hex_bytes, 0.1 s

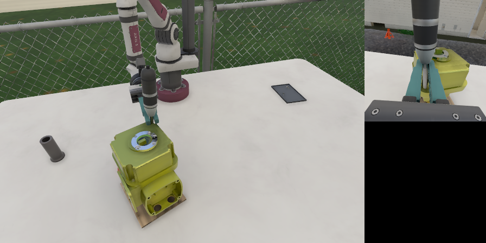R -96 355 423, 30 14 -94, -95 0 -30, 11. Camera 561, -2 65 76, 100 4 0

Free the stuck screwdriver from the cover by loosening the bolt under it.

800800800800800800FFF
